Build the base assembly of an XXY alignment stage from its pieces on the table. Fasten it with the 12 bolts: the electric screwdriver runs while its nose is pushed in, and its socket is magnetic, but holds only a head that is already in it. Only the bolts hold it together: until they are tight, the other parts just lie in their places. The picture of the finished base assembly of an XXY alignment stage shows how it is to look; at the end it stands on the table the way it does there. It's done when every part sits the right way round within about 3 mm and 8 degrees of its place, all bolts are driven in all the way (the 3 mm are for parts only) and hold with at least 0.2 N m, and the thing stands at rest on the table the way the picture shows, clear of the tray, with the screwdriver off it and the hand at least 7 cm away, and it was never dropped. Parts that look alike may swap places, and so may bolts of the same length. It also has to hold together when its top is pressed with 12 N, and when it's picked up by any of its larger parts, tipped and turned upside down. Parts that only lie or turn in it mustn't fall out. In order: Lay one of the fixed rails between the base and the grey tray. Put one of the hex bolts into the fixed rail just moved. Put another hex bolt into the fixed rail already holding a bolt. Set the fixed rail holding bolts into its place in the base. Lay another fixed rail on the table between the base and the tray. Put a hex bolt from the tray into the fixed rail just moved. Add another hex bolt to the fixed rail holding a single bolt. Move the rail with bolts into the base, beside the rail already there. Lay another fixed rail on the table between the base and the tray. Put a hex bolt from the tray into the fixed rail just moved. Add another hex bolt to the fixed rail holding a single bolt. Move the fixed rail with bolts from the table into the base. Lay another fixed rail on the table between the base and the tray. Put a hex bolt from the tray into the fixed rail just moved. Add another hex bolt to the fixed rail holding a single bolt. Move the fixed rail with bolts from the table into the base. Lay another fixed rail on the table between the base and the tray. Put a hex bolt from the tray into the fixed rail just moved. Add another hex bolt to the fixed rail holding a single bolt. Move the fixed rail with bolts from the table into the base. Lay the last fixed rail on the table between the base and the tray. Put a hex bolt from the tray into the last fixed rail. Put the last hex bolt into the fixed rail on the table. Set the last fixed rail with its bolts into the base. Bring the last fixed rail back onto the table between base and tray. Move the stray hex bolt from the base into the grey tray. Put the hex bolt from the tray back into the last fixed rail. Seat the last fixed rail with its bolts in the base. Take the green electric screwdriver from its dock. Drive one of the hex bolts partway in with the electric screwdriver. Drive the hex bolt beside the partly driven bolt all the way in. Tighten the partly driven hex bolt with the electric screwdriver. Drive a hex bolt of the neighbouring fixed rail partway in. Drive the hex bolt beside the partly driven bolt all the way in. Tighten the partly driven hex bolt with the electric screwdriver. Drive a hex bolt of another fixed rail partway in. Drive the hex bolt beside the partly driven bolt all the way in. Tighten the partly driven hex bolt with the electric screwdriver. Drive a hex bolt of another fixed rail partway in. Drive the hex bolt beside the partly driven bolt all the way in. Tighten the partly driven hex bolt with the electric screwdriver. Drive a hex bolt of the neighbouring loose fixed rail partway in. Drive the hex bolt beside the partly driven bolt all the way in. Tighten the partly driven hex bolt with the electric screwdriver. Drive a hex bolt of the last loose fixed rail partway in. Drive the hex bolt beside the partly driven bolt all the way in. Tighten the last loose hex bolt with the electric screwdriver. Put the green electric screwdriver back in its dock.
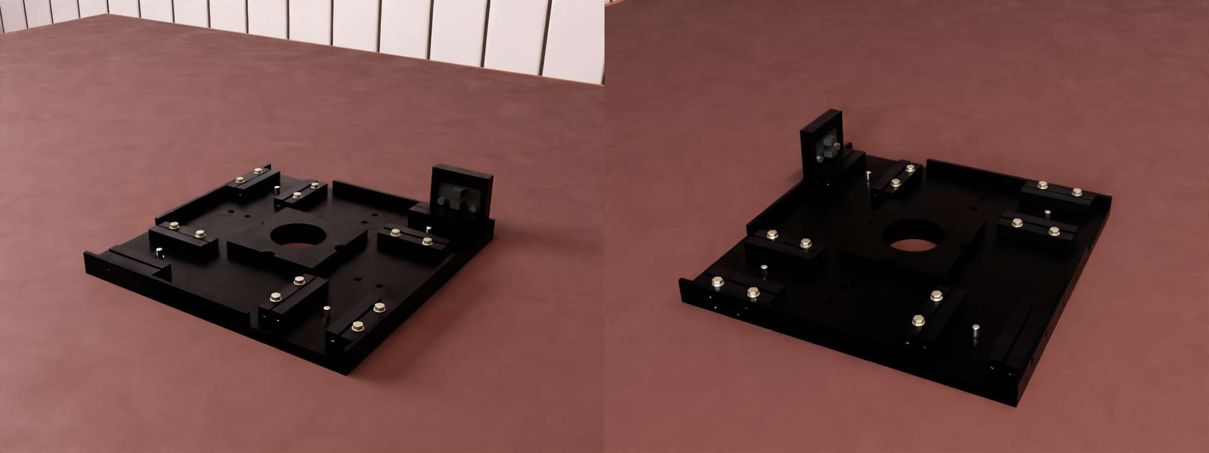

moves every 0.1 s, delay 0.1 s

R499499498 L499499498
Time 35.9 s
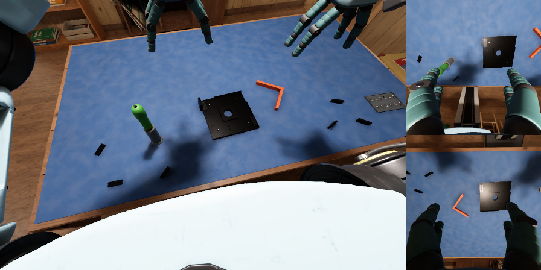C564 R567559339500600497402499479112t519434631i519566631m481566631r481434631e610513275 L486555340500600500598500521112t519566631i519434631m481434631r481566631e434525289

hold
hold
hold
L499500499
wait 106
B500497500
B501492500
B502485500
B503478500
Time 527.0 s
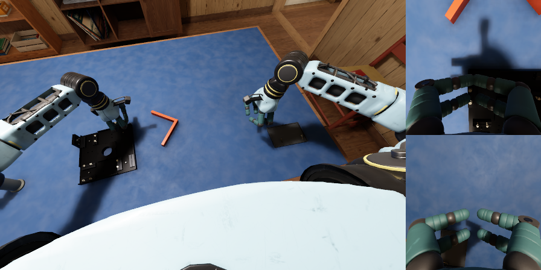C564 R546631333478597492468500595010t519487609i519513609m481513609r481487609e615571286 L419645336512599504528500404000t519505607i519494607m481488610r481511610e388578262

L501509498t500499499i500503498m500508495r500492495
L501512498i500502498m500507495r500493495
L501513498m500507496r500493496
L500512498t500499500i500502499m500506496r500494496
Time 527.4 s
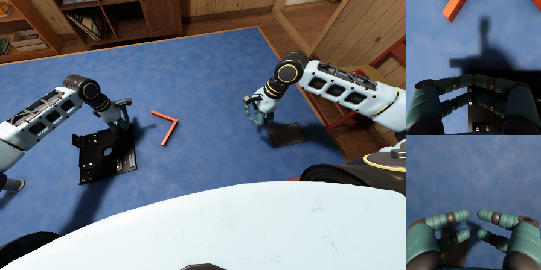C564 R546631333478597492468500595010t519487609i519513609m481513609r481487609e615571286 L419648336512599504528500404000t519506607i519494607m481488610r481511610e389579262

L500509498
L500507499i500502499
L500506499
L500505499
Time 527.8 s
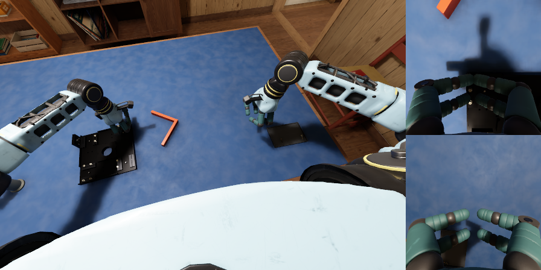C564 R546631333478597492468500595010t519487609i519513609m481513609r481487609e615571286 L420651335512599504528500404000t519506608i519494608m481488610r481511610e389580262

L500504499
L500503500
L500503500
Li500501499m500505497
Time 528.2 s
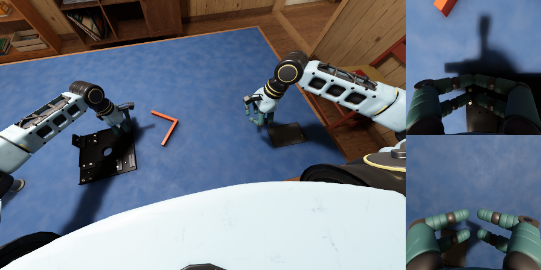C564 R546631333478597492468500595010t519487609i519513609m481513609r481487609e615571286 L420652335512599504528500404000t519506608i519494607m481488610r481511610e390581262

Li500501499m500506496
Lm500506497
Lr500495497
Lt500499500i500502500
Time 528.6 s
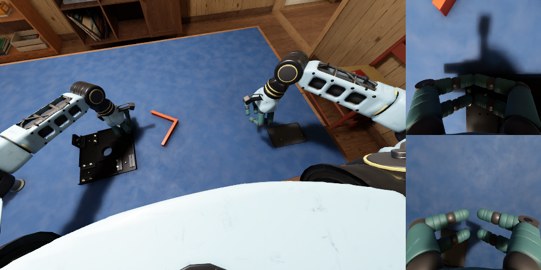C564 R546631333478597493468500595010t519487609i519513609m481513609r481487609e615571286 L420653335511599504528500404000t519506608i519495607m481492607r481509608e390581262

R500500500 Lr500497499
Lt500498499m500501500
Lt500498499i500502499r500497499
Lm500502500
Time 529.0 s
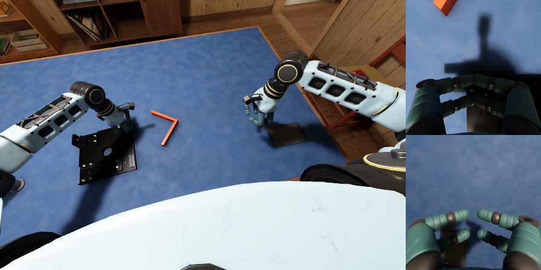C564 R546631334478597492468500595010t519487609i519513609m481513609r481487609e615571286 L420653335511599504528500404000t519505608i519495607m481493607r481507608e390581262

hold
L500499499t500498499m500502499
L500497500m500502499
L500495500
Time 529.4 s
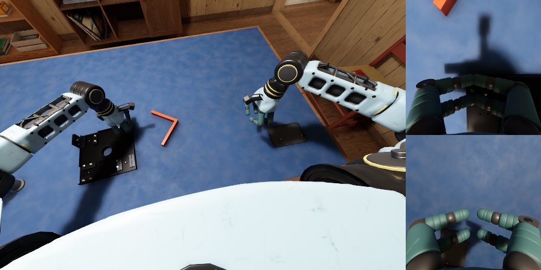C564 R546631334478597492468500595010t519487609i519513609m481513609r481487609e615571286 L420653336511599504528500404000t519505608i519495607m481493608r481506608e390581262

L499492500t500500499i500501499m500501499r500498498
L500487499t500506501i500495501m500495501r500504500
L500482499t500512501i500487501m500489501r500512501
L500477499t500514501i500484501m500486501r500514501
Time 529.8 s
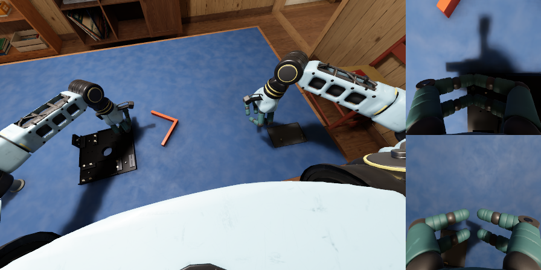C564 R546631334478597492468500595010t519487609i519513609m481513609r481487609e615571286 L419651336511599504528500404000t519506608i519495608m481493608r481507608e389580262

L500476499t500511500i500488501
L500479498t500506500
L500485499r500503500
hold
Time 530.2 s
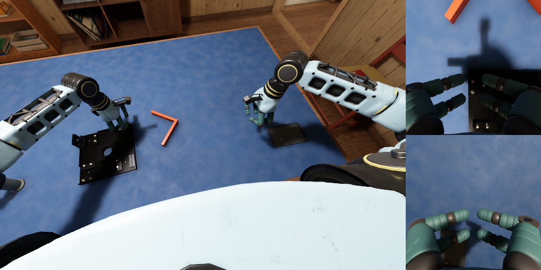C564 R546631334478597492468500595010t519487609i519513609m481513609r481487609e615571286 L419643336511599504528501404025t519520609i519480609m481479609r481520609e388578261

L500496499
hold
hold
hold
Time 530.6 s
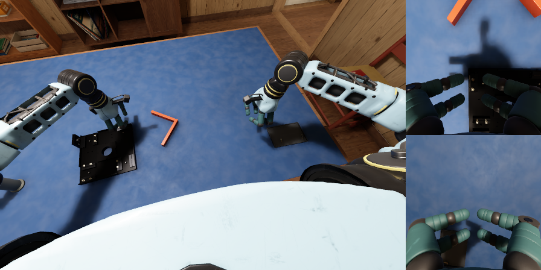C564 R546631334478597492468500595010t519487609i519513609m481513609r481487609e615571286 L419642336511599504528500404025t519521609i519479609m481479609r481521609e387578262

hold
hold
hold
hold
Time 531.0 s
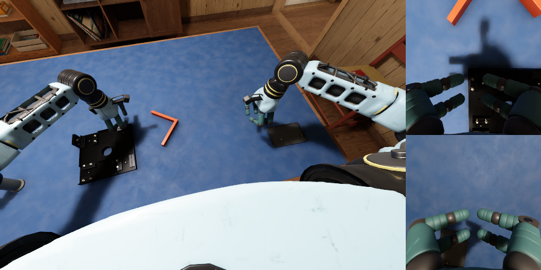C564 R546631334478597492468500595010t519487609i519513609m481513609r481487609e615571286 L419642336511599504528500404025t519521609i519479609m481479609r481521609e387578262

hold
hold
hold
hold
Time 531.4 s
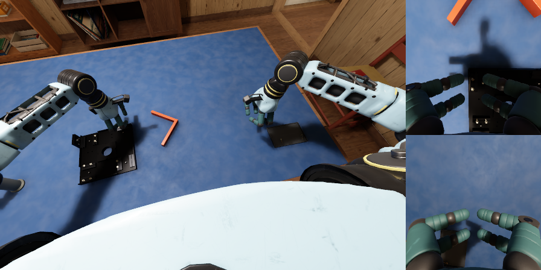C564 R546631334478597492468500595010t519487609i519513609m481513609r481487609e615571286 L419642336511599504528500404025t519521609i519479609m481479609r481521609e387578262

hold
hold
hold
hold
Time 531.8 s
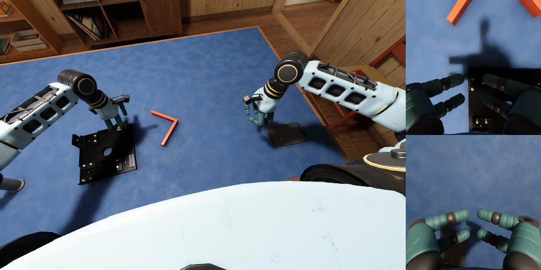C564 R546631334478597492468500595010t519487609i519513609m481513609r481487609e615571286 L419642336511599504528500404025t519521609i519479609m481479609r481521609e387578262

hold
hold
hold
hold
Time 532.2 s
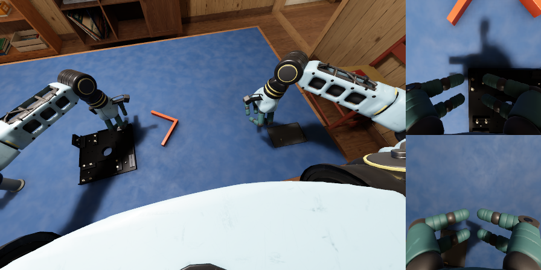C564 R546631334478597492468500595010t519487609i519513609m481513609r481487609e615571286 L419642336511599504528500404025t519521609i519479609m481479609r481521609e387578262

hold
hold
hold
hold
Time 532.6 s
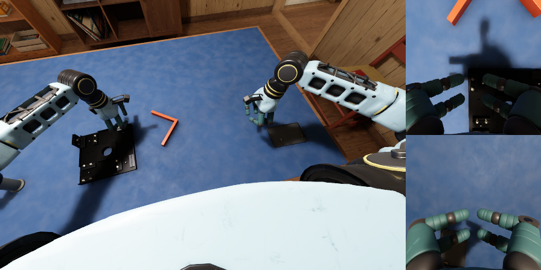C564 R546631334478597492468500595010t519487609i519513609m481513609r481487609e615571286 L419642336511599504528500404025t519521609i519479609m481479609r481521609e387578262

hold
hold
hold
hold
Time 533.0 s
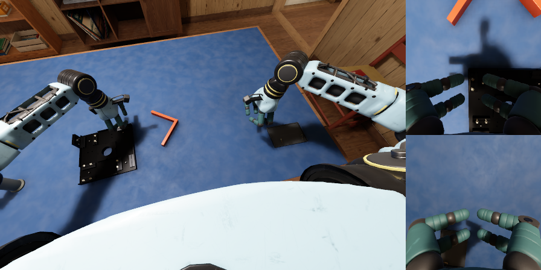C564 R546631334478597492468500595010t519487609i519513609m481513609r481487609e615571286 L419642336511599504528500404025t519521609i519479609m481479609r481521609e387578262

hold
hold
hold
hold
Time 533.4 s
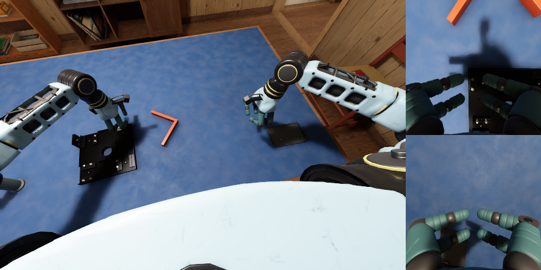C564 R546631334478597492468500595010t519487609i519513609m481513609r481487609e615571286 L419642336511599504528500404025t519521609i519479609m481479609r481521609e387578262

hold
hold
hold
hold
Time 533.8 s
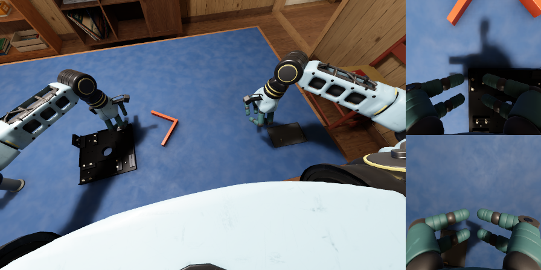C564 R546631334478597492468500595010t519487609i519513609m481513609r481487609e615571286 L419642336511599504528500404025t519521609i519479609m481479609r481521609e387578262

hold
hold
hold
hold
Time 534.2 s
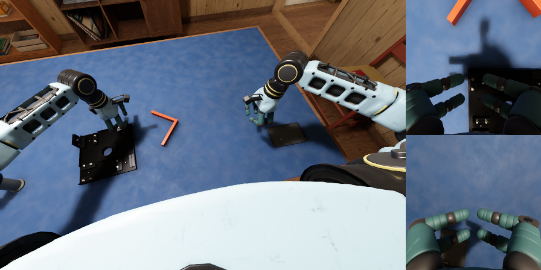C564 R546631334478597492468500595010t519487609i519513609m481513609r481487609e615571286 L419642336511599504528500404025t519521609i519479609m481479609r481521609e387578262

hold
hold
hold
hold
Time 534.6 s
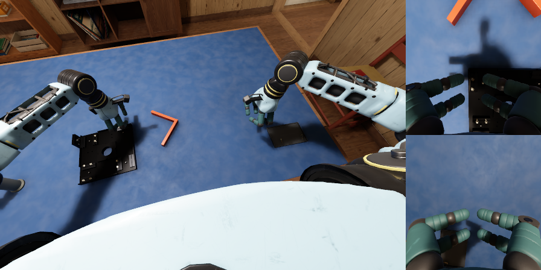C564 R546631334478597492468500595010t519487609i519513609m481513609r481487609e615571286 L419642336511599504528500404025t519521609i519479609m481479609r481521609e387578262

hold
hold
hold
hold
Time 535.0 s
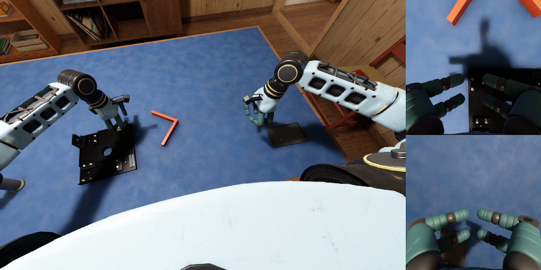C564 R546631334478597492468500595010t519487609i519513609m481513609r481487609e615571286 L419642336511599504528500404025t519521609i519479609m481479609r481521609e387578262

hold
hold
hold
hold
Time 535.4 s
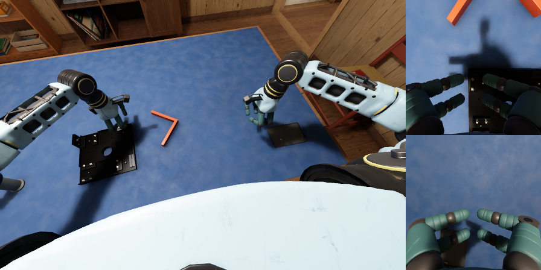C564 R546631334478597492468500595010t519487609i519513609m481513609r481487609e615571286 L419642336511599504528500404025t519521609i519479609m481479609r481521609e387578262

hold
hold
hold
hold
